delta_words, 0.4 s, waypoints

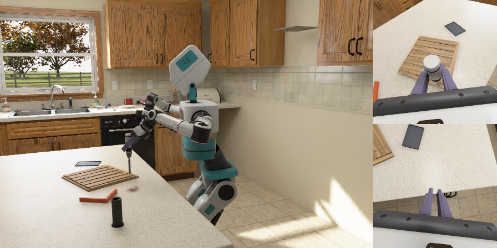R -339 424 2270, -41 91 -5, -12 0 99, 14. L -331 415 1757, -66 71 26, 36 0 93, 32. Base. Camera 594, 0 16 99, 100 1 0

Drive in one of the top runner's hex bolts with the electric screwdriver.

R right 1 down 1 away 1 tipaway 0 L down 3 near 1 tipaway 0 close 32 B500500500
